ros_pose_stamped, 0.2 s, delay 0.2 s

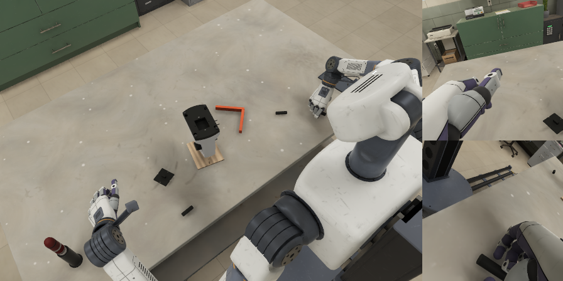R 452 -458 -4, 0 0 -100, -29 96 0, 14, tips 17 26 106, 17 68 107, 6 43 74, -10 40 66, -22 39 59. L 447 453 273, 25 -42 -87, -96 -20 -18, 0, tips 64 -96 80, 23 -81 105, 5 -84 111, -13 -79 106, -32 -69 91. Base. Camera -70 442 1165, 49 -30 -81, -59 -80 -6
right_pose: {position: {x: 0.4523, y: -0.4581, z: -0.0044}, orientation: {x: 0.148, y: -0.989, z: 0.001, w: 0.000}}
right_gripper: {position: 0.0142}
right_thumb: {thumb_x: 0.0170, thumb_y: 0.0264, thumb_z: 0.1063}
right_index: {index_x: 0.0174, index_y: 0.0677, index_z: 0.1072}
right_middle: {middle_x: 0.0061, middle_y: 0.0434, middle_z: 0.0743}
right_ring: {ring_x: -0.0101, ring_y: 0.0403, ring_z: 0.0659}
right_little: {little_x: -0.0215, little_y: 0.0391, little_z: 0.0593}
left_pose: {position: {x: 0.4470, y: 0.4529, z: 0.2728}, orientation: {x: 0.736, y: -0.629, z: 0.238, w: 0.083}}
left_gripper: {position: 0.0000}
left_thumb: {thumb_x: 0.0644, thumb_y: -0.0955, thumb_z: 0.0797}
left_index: {index_x: 0.0231, index_y: -0.0805, index_z: 0.1049}
left_middle: {middle_x: 0.0049, middle_y: -0.0839, middle_z: 0.1113}
left_ring: {ring_x: -0.0131, ring_y: -0.0786, ring_z: 0.1057}
left_little: {little_x: -0.0317, little_y: -0.0686, little_z: 0.0912}
base: {forward: 0.0000, left: 0.0000, turn_left: 0.000}

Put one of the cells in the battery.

right_pose: {position: {x: 0.4522, y: -0.4579, z: -0.0051}, orientation: {x: 0.148, y: -0.989, z: 0.001, w: 0.000}}
right_gripper: {position: 0.0074}
right_thumb: {thumb_x: 0.0170, thumb_y: 0.0314, thumb_z: 0.1063}
right_index: {index_x: 0.0174, index_y: 0.0631, index_z: 0.1073}
right_middle: {middle_x: 0.0061, middle_y: 0.0435, middle_z: 0.0739}
right_ring: {ring_x: -0.0102, ring_y: 0.0406, ring_z: 0.0666}
right_little: {little_x: -0.0214, little_y: 0.0391, little_z: 0.0594}
left_pose: {position: {x: 0.4471, y: 0.4528, z: 0.2728}, orientation: {x: 0.736, y: -0.629, z: 0.238, w: 0.084}}
left_thumb: {thumb_x: 0.0650, thumb_y: -0.0948, thumb_z: 0.0796}
left_middle: {middle_x: 0.0049, middle_y: -0.0838, middle_z: 0.1113}
left_ring: {ring_x: -0.0137, ring_y: -0.0784, ring_z: 0.1054}
left_little: {little_x: -0.0315, little_y: -0.0688, little_z: 0.0912}
